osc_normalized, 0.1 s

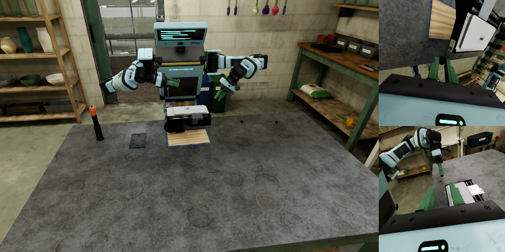R 463 -44 1106, -1 96 -27, 100 1 0, 37. L 449 211 990, 2 -58 -81, 2 -81 58, 15. Base. Camera 1695 -89 1593, -84 8 -54, 10 100 0

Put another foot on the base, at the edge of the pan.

[-0.012, 0.019, 0.031, 0.110, 0.018, 0.001, 0.33, 0.008, -0.018, 0.123, -0.091, -0.003, 0.014, 0.84, 0.000, 0.000, 0.000]
